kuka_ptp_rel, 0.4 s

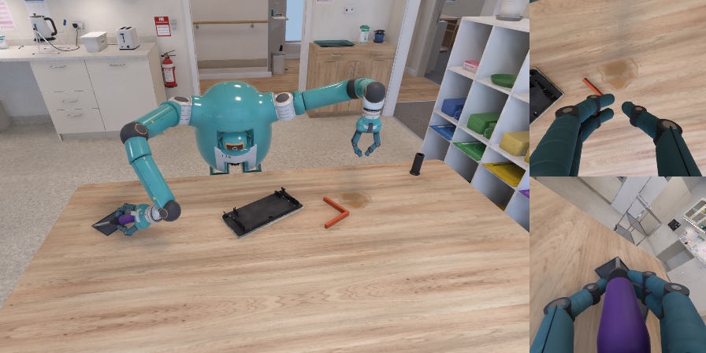R joints 119 53 -125 77 85 -109 -157, 506 -446 817, -35 -85 -39, -78 3 63, 25, tips 0 -20 144, 12 21 146, -12 21 146. L joints 101 108 -57 96 -73 103 92, 439 481 1000, 0 1 -100, 27 96 1, 10, tips 0 14 146, 12 -12 146, -12 -13 147. Torso joints 368. Base. Camera 1442 -44 1586, -83 12 -55, 14 99 0

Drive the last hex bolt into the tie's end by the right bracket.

R: PTP_REL {A1 0.64, A2 0.68, A3 -0.43, A4 1.56, A5 -0.17, A6 1.00, A7 20.04}
R: GRIP(9.9)
L: PTP_REL {A1 -0.15, A2 -0.03, A3 0.01, A4 -0.04, A5 -0.02, A6 -0.09, A7 -0.04}
L: GRIP(9.4)
